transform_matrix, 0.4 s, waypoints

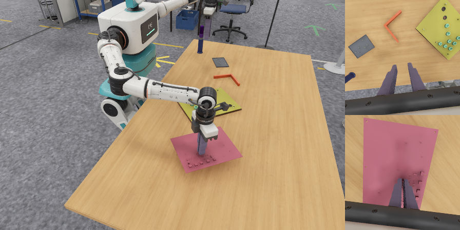R 547 -456 94, 1 0 -100, 61 -80 0, 6. L 400 263 289, 0 0 -100, 0 -100 0, 32. Base. Camera 628 -1059 783, -25 72 -64, 95 32 0
right matrix: 0.796 0.606 0.007 0.547 0.606 -0.796 -0.001 -0.456 0.004 0.005 -1.000 0.094; gripper: 0.006
left matrix: 1.000 0.002 -0.001 0.400 0.002 -1.000 -0.003 0.263 -0.001 0.003 -1.000 0.289; gripper: 0.032
base: 0.000 0.000 0.000

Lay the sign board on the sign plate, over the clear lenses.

right matrix: 0.457 0.890 0.003 0.540 0.890 -0.457 0.005 -0.391 0.006 0.000 -1.000 0.095; gripper: 0.000
